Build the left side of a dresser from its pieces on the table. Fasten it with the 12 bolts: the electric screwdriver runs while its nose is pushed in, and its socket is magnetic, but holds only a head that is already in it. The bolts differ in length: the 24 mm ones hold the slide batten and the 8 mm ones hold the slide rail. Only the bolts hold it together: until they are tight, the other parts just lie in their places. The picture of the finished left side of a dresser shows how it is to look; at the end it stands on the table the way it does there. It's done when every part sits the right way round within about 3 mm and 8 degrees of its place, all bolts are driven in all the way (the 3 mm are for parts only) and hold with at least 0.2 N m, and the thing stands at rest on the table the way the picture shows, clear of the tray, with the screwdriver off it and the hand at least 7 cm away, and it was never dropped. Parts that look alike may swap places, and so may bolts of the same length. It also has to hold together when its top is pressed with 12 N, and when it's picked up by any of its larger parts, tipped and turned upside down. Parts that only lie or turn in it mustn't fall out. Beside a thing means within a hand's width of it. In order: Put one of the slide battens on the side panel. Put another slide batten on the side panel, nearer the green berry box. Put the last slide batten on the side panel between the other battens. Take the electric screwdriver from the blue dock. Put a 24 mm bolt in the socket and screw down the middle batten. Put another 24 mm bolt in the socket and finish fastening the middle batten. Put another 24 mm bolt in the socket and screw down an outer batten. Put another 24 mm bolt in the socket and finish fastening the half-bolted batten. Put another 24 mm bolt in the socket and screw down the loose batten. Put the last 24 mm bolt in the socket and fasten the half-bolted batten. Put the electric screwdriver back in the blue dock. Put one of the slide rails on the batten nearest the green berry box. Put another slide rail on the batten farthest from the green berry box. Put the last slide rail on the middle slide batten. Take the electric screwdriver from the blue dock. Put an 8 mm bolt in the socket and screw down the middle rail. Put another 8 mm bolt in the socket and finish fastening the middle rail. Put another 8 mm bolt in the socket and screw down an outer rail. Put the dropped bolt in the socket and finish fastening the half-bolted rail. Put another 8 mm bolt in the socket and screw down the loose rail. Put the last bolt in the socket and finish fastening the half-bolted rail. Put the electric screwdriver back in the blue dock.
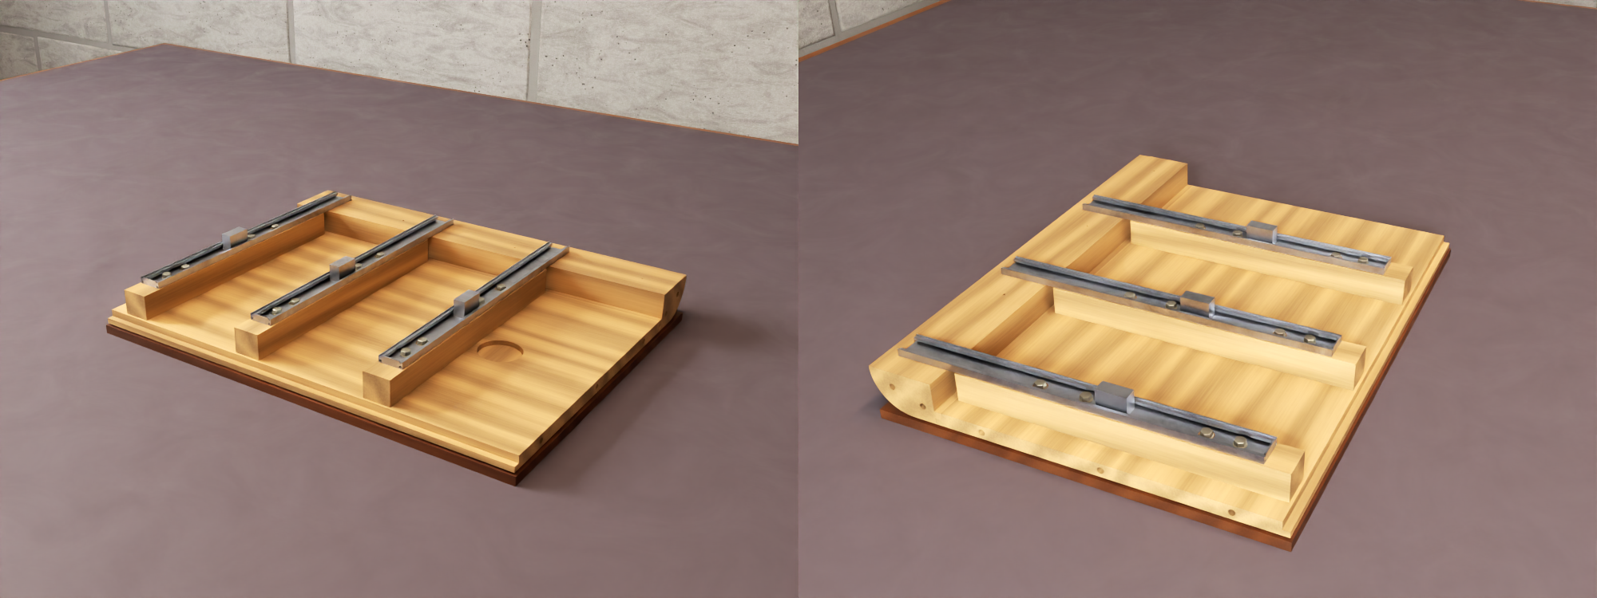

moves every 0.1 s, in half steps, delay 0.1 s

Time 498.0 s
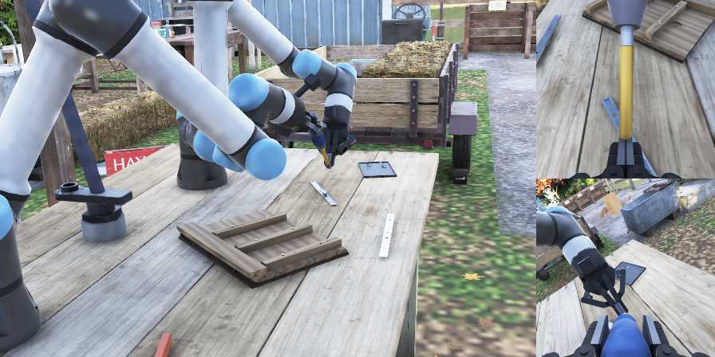C517 R522579599554540574562541433031 L533614633476571433406500533000

hold
hold
hold
hold
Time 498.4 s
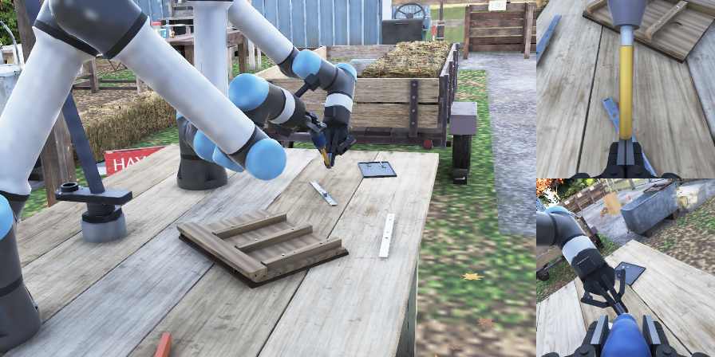C517 R522579599554540574562541433031 L533614633476571433406500533000

hold
hold
hold
hold
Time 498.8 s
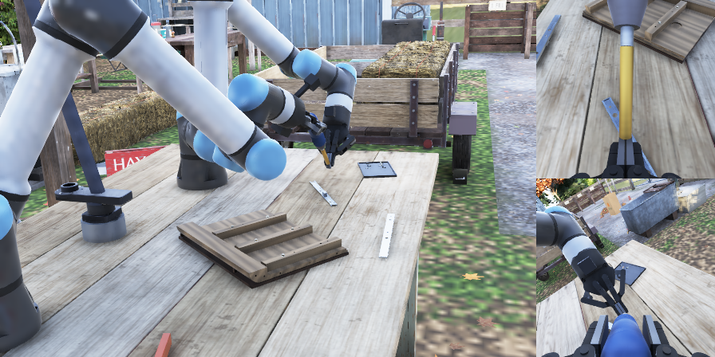C517 R522579599554540574562541433031 L533614633476571433406500533000

hold
hold
hold
hold
